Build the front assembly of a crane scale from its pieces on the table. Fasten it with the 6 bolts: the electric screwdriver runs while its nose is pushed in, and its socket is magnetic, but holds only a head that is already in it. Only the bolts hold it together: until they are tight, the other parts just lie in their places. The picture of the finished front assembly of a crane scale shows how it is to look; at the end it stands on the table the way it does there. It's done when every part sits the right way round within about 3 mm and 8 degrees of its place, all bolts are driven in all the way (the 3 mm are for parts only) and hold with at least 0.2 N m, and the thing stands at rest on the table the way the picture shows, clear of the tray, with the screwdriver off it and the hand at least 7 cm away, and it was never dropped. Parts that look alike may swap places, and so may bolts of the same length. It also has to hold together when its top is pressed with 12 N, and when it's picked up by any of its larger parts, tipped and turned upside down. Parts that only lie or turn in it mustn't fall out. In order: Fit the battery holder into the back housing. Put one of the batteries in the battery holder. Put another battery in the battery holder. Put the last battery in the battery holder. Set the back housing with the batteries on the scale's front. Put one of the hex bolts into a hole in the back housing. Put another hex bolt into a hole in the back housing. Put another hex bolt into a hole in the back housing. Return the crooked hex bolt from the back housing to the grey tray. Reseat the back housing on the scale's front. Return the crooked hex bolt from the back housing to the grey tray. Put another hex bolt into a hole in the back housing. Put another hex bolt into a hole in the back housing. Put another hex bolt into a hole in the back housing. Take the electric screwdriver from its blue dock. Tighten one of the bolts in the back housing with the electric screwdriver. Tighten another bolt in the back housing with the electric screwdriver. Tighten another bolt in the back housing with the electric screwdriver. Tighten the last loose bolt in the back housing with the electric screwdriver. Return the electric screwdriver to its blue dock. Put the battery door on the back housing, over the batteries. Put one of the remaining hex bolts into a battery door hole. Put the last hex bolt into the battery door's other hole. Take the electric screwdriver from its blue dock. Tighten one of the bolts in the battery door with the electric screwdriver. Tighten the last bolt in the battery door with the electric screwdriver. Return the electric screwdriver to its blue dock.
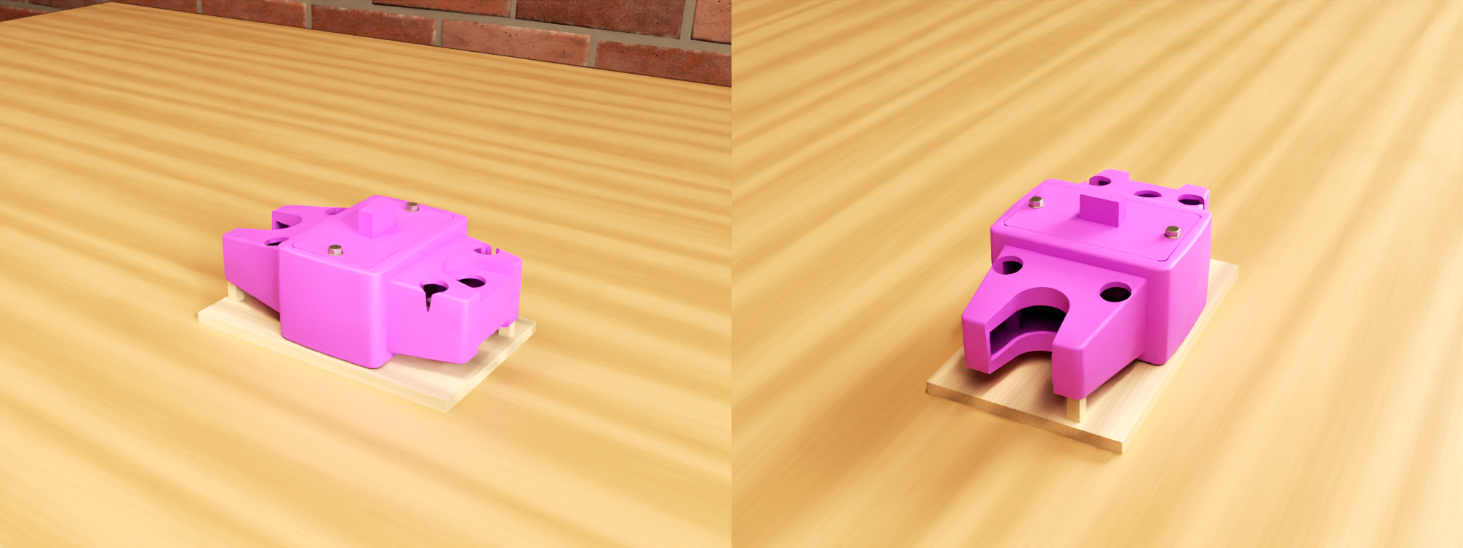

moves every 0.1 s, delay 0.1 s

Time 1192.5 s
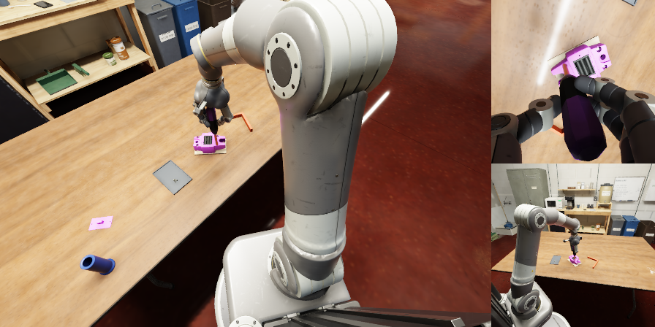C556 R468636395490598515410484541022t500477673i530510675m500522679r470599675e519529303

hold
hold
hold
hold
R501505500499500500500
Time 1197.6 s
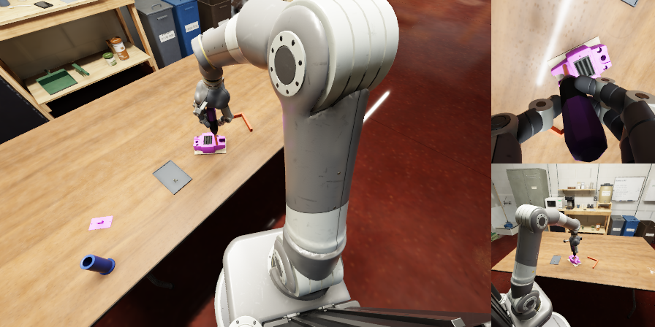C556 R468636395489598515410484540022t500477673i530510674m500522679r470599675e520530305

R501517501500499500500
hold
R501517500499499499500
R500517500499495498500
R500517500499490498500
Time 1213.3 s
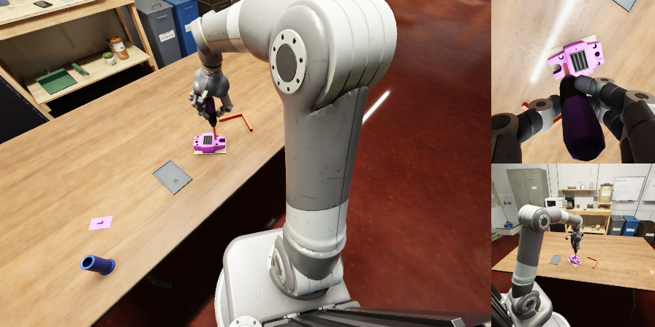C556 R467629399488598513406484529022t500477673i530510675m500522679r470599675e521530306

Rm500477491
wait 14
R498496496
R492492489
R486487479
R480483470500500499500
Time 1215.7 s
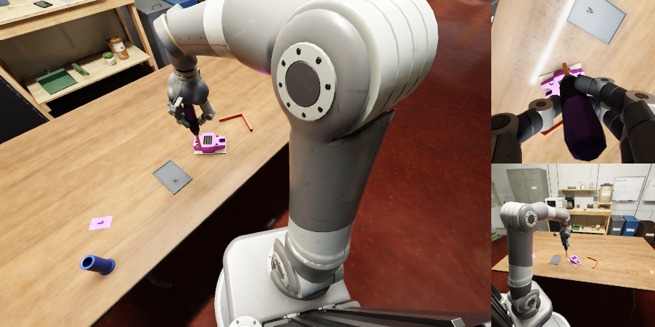C556 R451619375489598513406485529022t500477673i530510675m500522679r470599675e521525289

R475488459
R473489459
R473490460
R474490459
R474491459
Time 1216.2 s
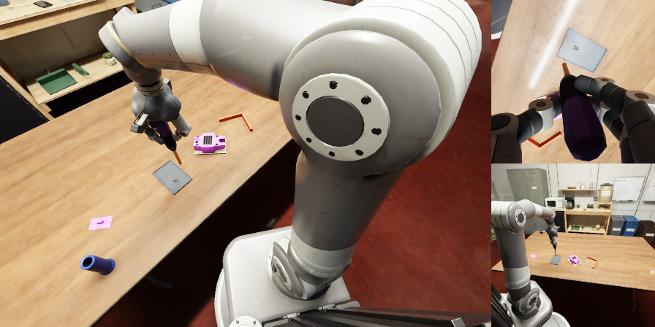C556 R437614352489598514406485530022t500477673i530510675m500522679r470599675e521524281

R473493458
R472495457
R472497457
R473498457
R473498458
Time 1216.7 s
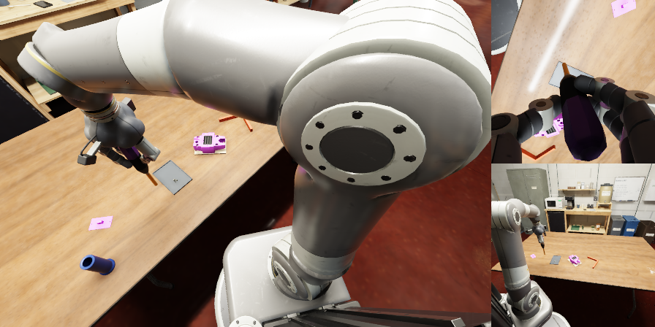C556 R422611328489598514406485530022t500477673i530510675m500522679r470599675e519524279

R474498459
R474500460499499501500
R474500459
R474501459
R474500459
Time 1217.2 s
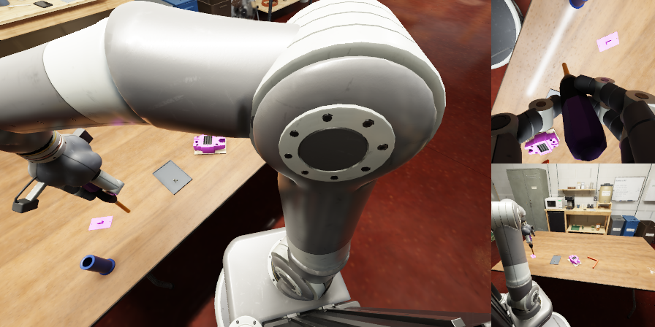C556 R407611305488598513406485529022t500477673i530510675m500522679r470599675e511526281

R475501459
R475501459
R476500462
R480499469
R485499477
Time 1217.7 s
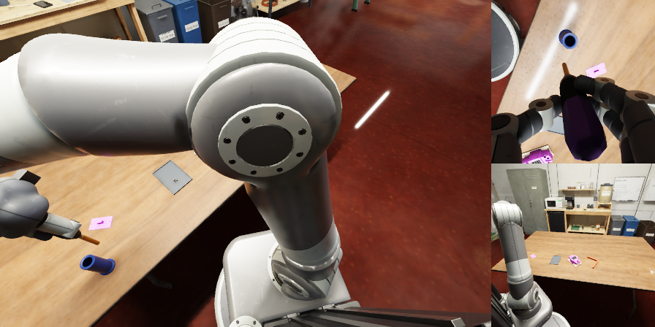C556 R393612283488598513405485529022t500477673i530510675m500522679r470599675e498530283

R490499485
R495499492
R499499497
hold
R501498500500500500500
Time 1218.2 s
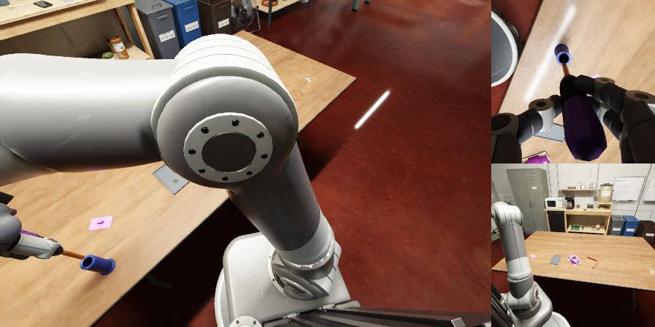C556 R389613277488598513406485529022t500477673i530510675m500522679r470599675e495531283

hold
hold
R500499500
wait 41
R500500499
R500505497
R499511496501500500500
R498515496
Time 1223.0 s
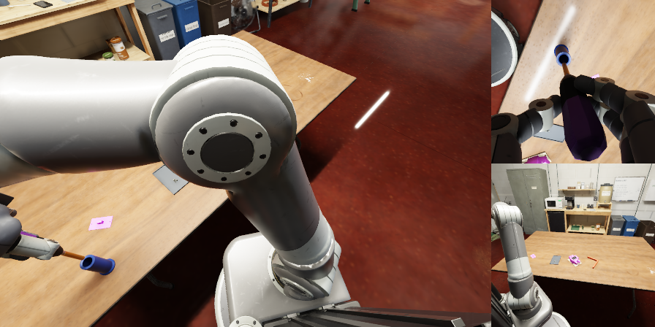C556 R389614276488598513406485529022t500477673i530510675m500522679r470599675e494531283

R498517497
R500520499
R501522499500499501500
R501523499
R502523500
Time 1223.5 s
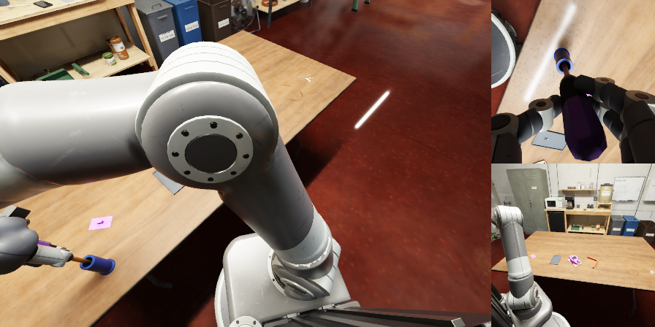C556 R388626275488598514405484528022t500477673i530510675m500522679r470599675e491533284

R501523500
R500521500
R500517499
R500510499
R501506500
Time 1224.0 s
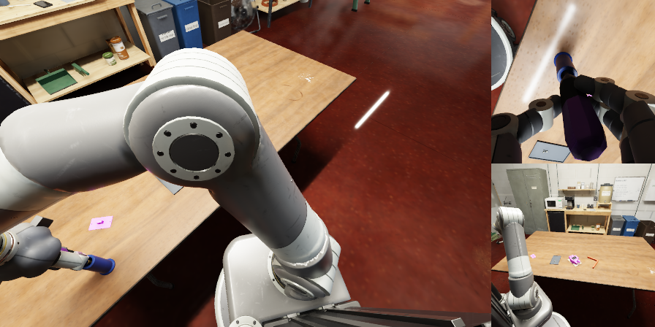C556 R388638275488598514405484528022t500477673i530510675m500522679r470599675e488534285

R501505501
R500505501
R500504500
R500504499
R501503500
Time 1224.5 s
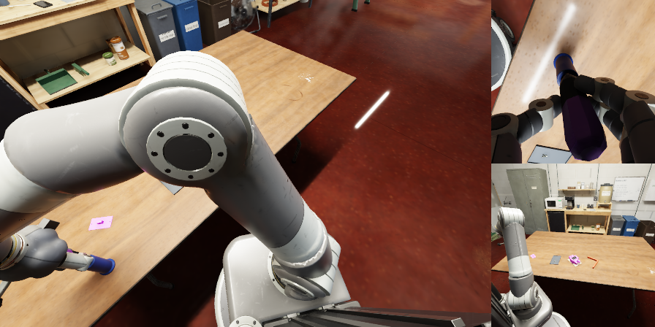C556 R388642275487598514405484528022t500477673i530510675m500522679r470599675e487535286

hold
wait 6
Rt500520491i500490495m500478492
R500500500t500510496i500495498m500489497
Rt500499500i500500501m500500501
Rt500498500i500501500m500501500
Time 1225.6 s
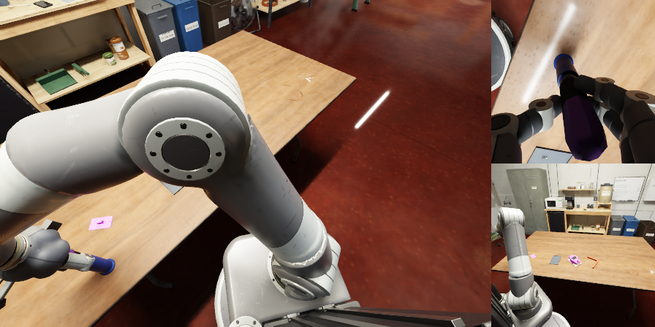C556 R388643275487598514405484528023t500477673i530511675m500523680r470599675e486536286

Rt500497500i500502499m500502499
Rt500497500i500504499m500503499
Rt500490501i500516501m500511498r500508495
Rt500478502i500527502m500519498r500514491
Rt500481502i500526502m500515499r500515490
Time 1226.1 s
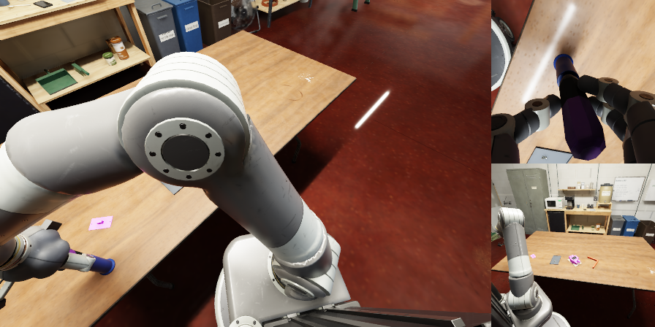C556 R388642275487598514405484528039t500469674i530521676m500531679r470604672e486535286

Rt500489502i500516502m500508500r500515489
Rt500498501r500512491
Rr500508493
Rt500501500r500504496
hold
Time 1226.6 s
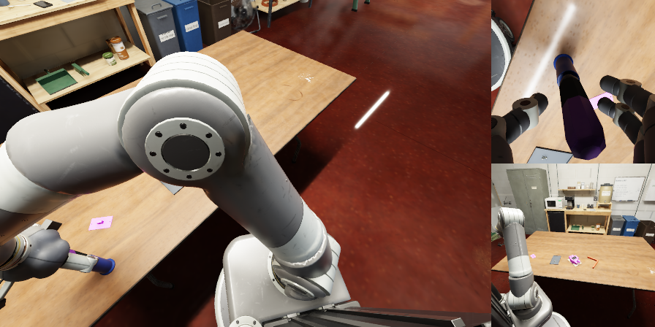C556 R388643275487598514405484528064t500455676i530542678m500543678r470622659e486535286

Rr500505496
Rr500505496
Rt500499500i500501500
R500494500t500497500i500503500m500503500
R500485501
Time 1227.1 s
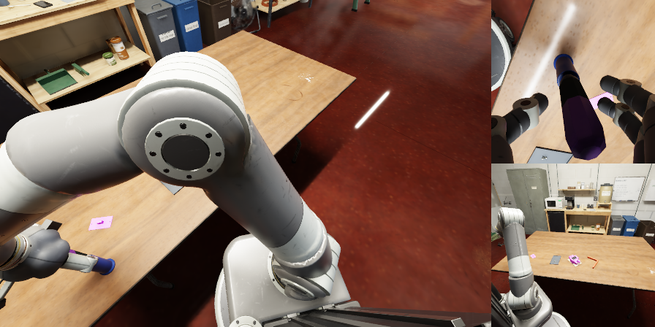C556 R388643275487598514405484528064t500455676i530542678m500543678r470623658e486535286

R501476501499500499500r500501499
R501472501498500498500
R500467501496500496500i500501500
R499461501494500493500
R499462501493500493500
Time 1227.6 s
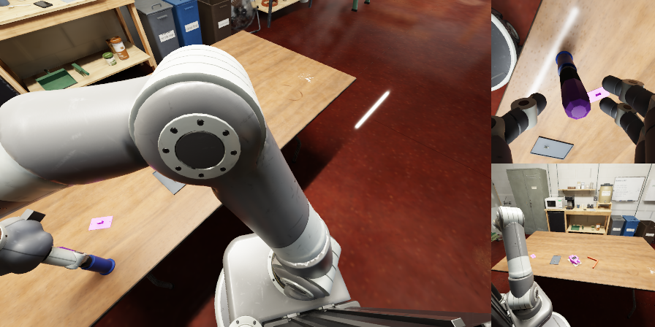C556 R389627275491599510405489528069t500453676i530545678m500545678r470625657e489534286

R500469501494500494500
R500477500496500495500
R499486500497500496500
R499494500
hold
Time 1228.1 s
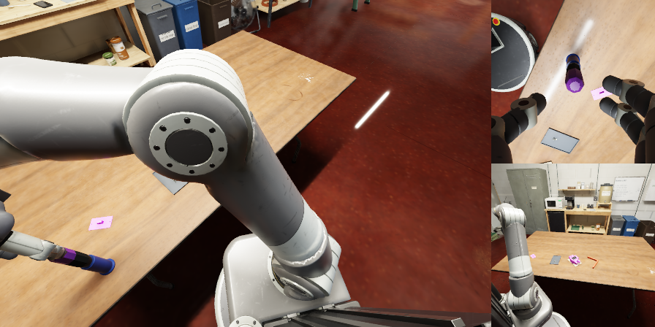C556 R389614275500600501404500529069t500453676i530545678m500545678r470625657e487536287

R500499500
hold
hold
hold
hold
hold
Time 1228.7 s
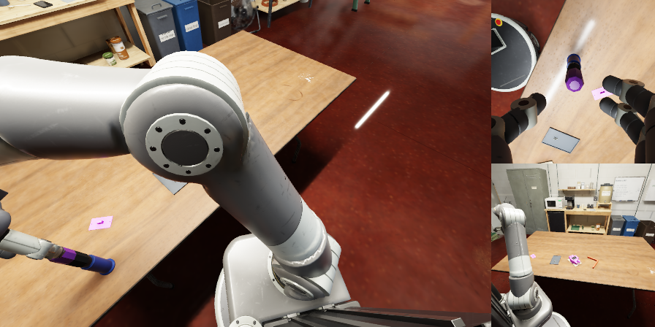C556 R388613275501600501404500529069t500453676i530545678m500545678r470625657e486536287

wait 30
Rt500499500i500501500
Rt500493502i500511501m500507501
Rt500478504i500534501m500521503
Rt500464502i500563488m500530502
Rt500463498i500556484m500536498
Rt500477497i500537483
Rt500489497i500521486
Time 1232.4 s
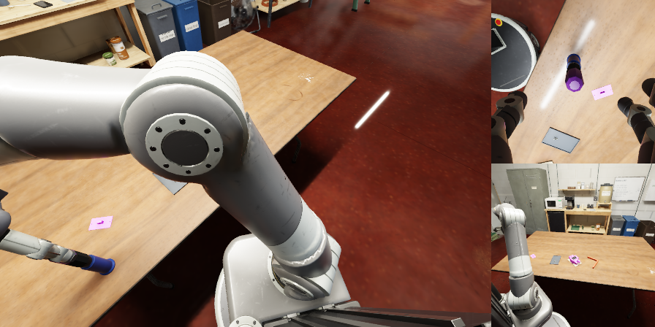C556 R388613275501600501404500529144t500416678i530609668m500583680r470625657e486536287

Rt500493498i500512491m500504499
Rt500496499
hold
hold
hold
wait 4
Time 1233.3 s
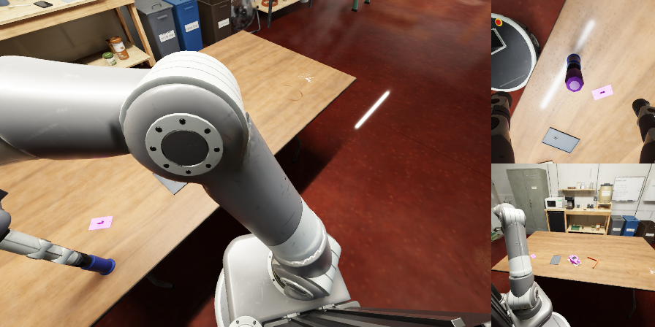C556 R388613275501600501404500529152t500407676i530624657m500590678r470625657e486536287

Rm500499500
R498499503499503500500t500509500m500491500
R495498509498509500500t500512500m500488500
R489501516497516501500t500510499m500489499
R484504522496522502500t500508499m500489500
R482512527496526503500t500507499m500489500
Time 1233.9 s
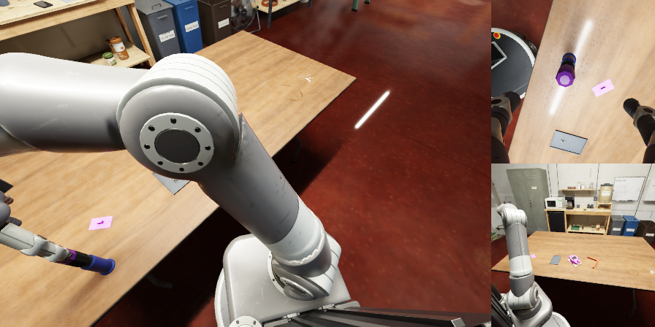C556 R385614280500600497411501546134t500419676i530624657m500577678r470625657e484537289

R481521529496528504500t500507500m500488500
R482529527496527504500t500507500m500489500
R483535525497524504500t500507500m500488500
R484539522498522504500t500508500m500488500
R484552521500520504500t500516501m500488500
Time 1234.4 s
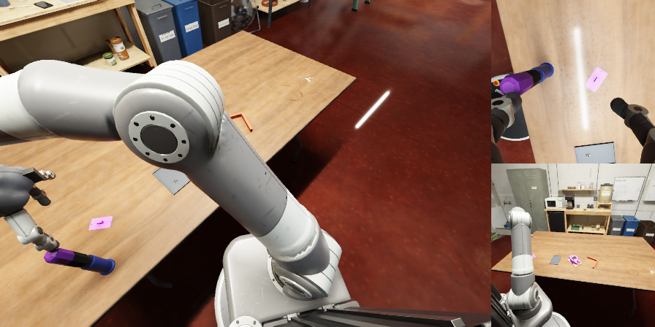C556 R374626295492599488447506585121t500412672i530625657m500556678r470625657e476544297

R482563522504520505500t500527504m500488497
R482570524510521506500t500539508m500488491e493507502
R498502499500499499500t500541512m500501497
R505478481500491499500t500534506m500515504
Rt500511501
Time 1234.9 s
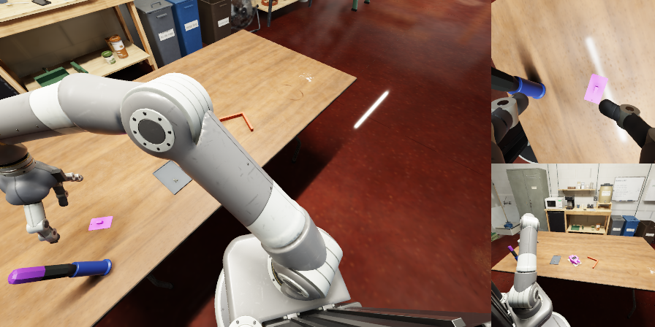C556 R370635300490596474462520590090t500433675i530625657m500546673r470625657e475552305

Rt500505500
Rt500500499
Rt500499500
Rt500499500
R501499500
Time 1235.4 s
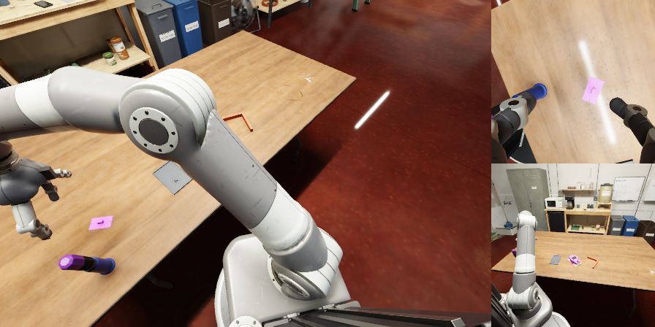C556 R368631299487597480460513590097t500439676i530625657m500559678r470625657e474549302

R499501500500500500500
hold
hold
hold
hold
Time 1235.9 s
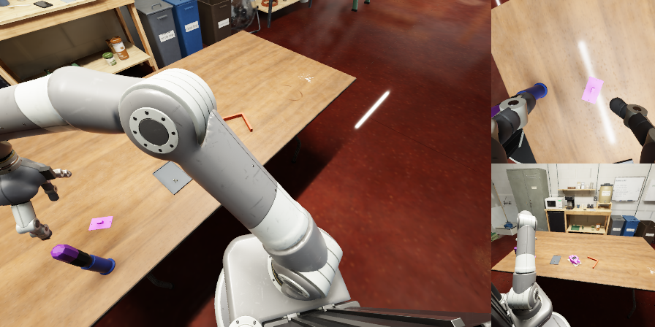C556 R368632299487597480460513591097t500439676i530625657m500559678r470625657e474549303

hold
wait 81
Rt500505500m500495500
Rt500512500m500488500
Rm500488500
Rt500508500m500488494
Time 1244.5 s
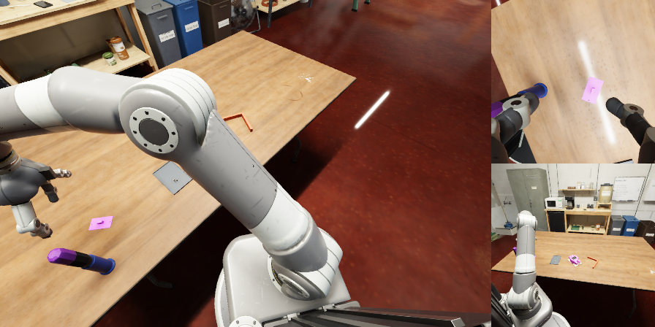C556 R368632299487597480460513590079t500447676i530625657m500549678r470625657e474549303

Rt500509493m500488486
Rt500511487m500488483
Rt500512483m500490488
Rt500511488m500490495
Rm500497499
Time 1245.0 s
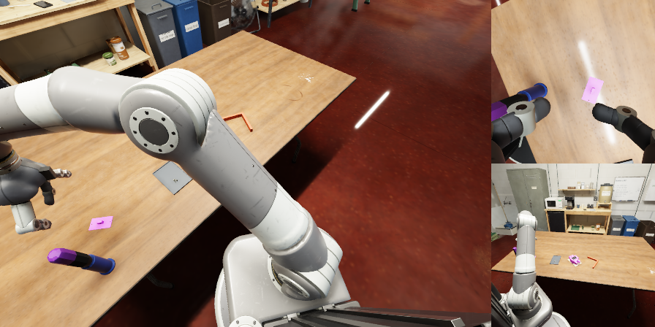C556 R368632299487597480460513590047t500462662i530625657m500532660r470625657e474549303

Rt500504498m500496500
Rt500503500
Rt500494506i500499500m500497500r500499501
Rt500500501i500496503m500494498r500496504
Rt500504499i500501499m500499500r500499500
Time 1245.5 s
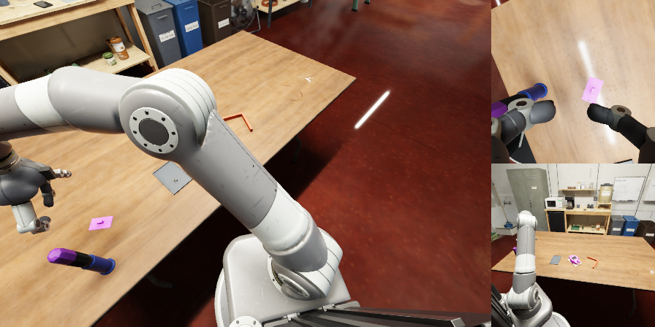C556 R368632299487597480460513590037t500466660i530623658m500526660r470625657e474549303

Rr500501499
Rm500503501r500504496
R500502500
R500509502501502500500m500501500r500504496
R500517505502504501500
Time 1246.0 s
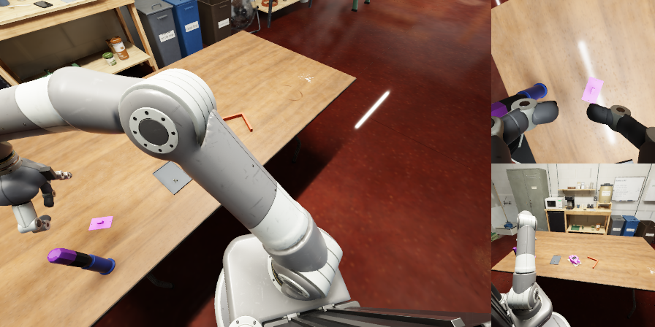C556 R368633299486597480460513591032t500471658i530625657m500526660r470622659e474549303

R498526507503506501500r500504496
R496533509504508501500
R496539510504509501500
R498540510505509502500
R498538510505509502500
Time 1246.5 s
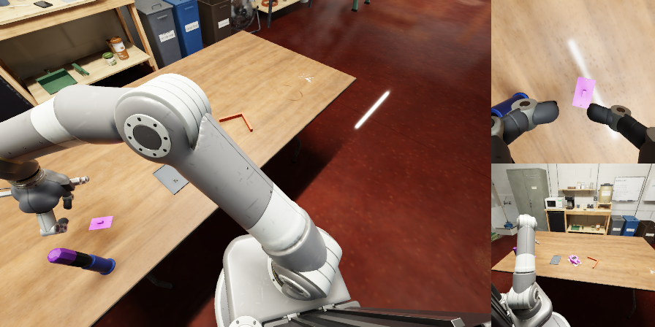C556 R366652304482598489474506596032t500471658i530625656m500526660r470622659e471551302

R497536509505508501500
R498530507504506501500
R499522506503505501500
R500513503502504501500
R499509501
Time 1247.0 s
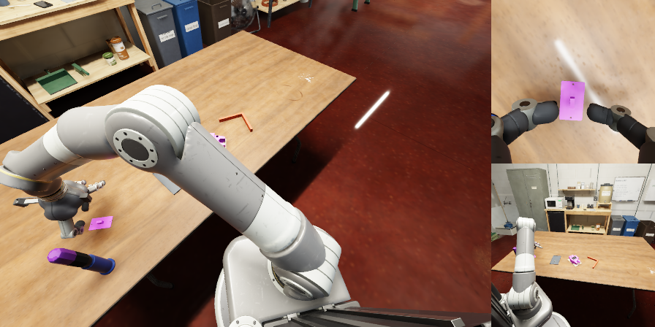C556 R365667308481598497485500599032t500471658i530625656m500526660r470622659e467555301

R499504501501501500500
hold
hold
hold
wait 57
R502503500500500498500t500505500m500495500r500503497
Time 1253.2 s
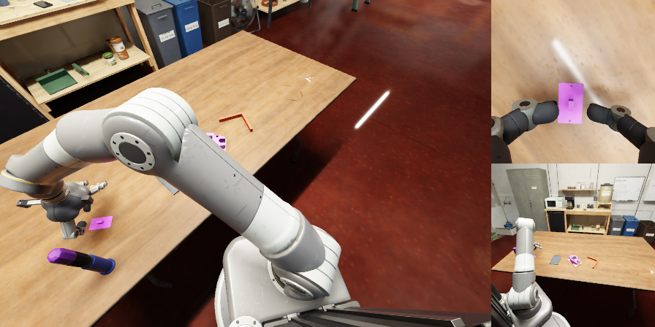C556 R365668308480598499487499599032t500471658i530625656m500526660r470622659e466555301

R504509500501500494500
R506515500502499491500m500495500
R508519500502499489500t500503500m500495500
R507519500501500490500t500503500
R504515500501500493500t500503500m500498500
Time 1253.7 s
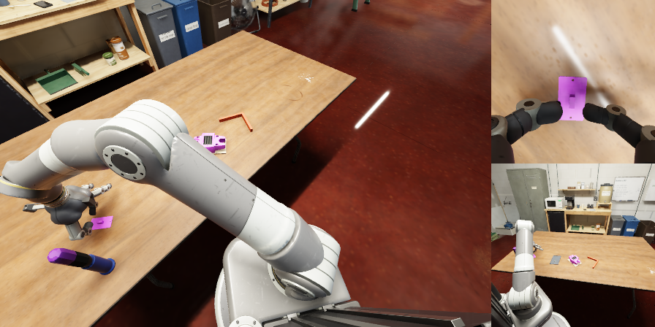C556 R368675309495600501486499599020t500476658i530625656m500520660r470621660e459563299

R503512500501500496500t500500499i500499501m500498499r500503497
R502509500t500501499i500494506m500495498r500499500
R501509500500500499500t500501499i500493506r500497503
R500508499t500502499i500493506m500497499r500496503
R500506499t500501501i500504496m500504502r500508493
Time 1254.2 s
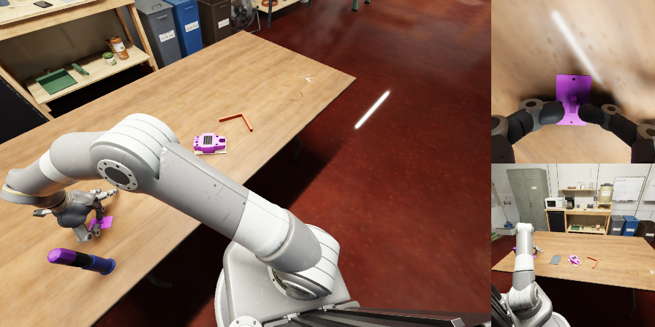C556 R370681309500600501486499599013t500478657i530619662m500515658r470617664e456566298

Rm500504502r500507493
Rr500507494
hold
hold
hold
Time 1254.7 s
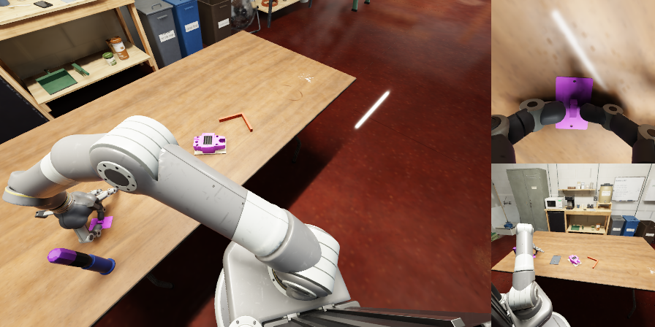C556 R369682309500600501486499599015t500479658i530624657m500518660r470625657e456567298

hold
hold
hold
R500501500
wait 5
Rm500501500
Rt500500501
hold
R500501500
Rt500505500m500495500
hold
Rm500495500
Rt500503500m500495500
Rt500503500m500495500
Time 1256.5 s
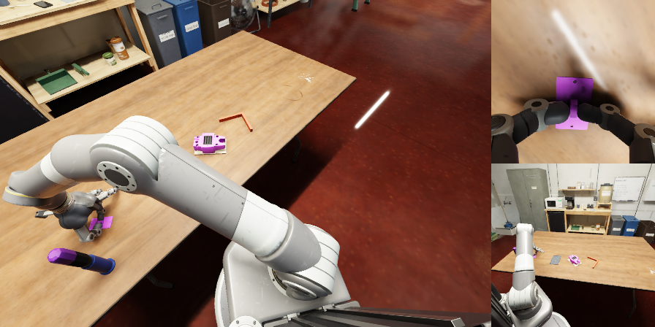C556 R369682309500600501486499599006t500484658i530624657m500514660r470625657e456567299

Rt500503500m500501500
Rt500500499i500499501m500498498r500499501
Rt500500498i500495504m500496497r500495504
Rt500500499i500493506r500492507
Rt500501500i500492506m500495499r500493506
Ri500492506m500496499r500492506
Ri500492506r500495504
